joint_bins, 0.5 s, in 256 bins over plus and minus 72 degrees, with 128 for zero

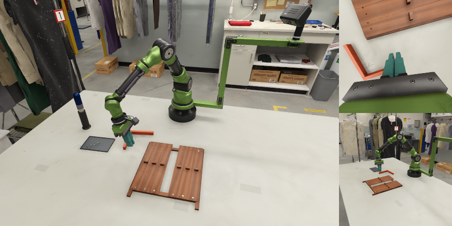R joints 11 35 -28 101 13 70 17, 368 -181 58, 2 25 -97, 100 -4 1, 6. Camera 987 174 691, -80 -21 -56, -24 97 -2

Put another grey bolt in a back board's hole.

102 116 133 146 131 114 148 0
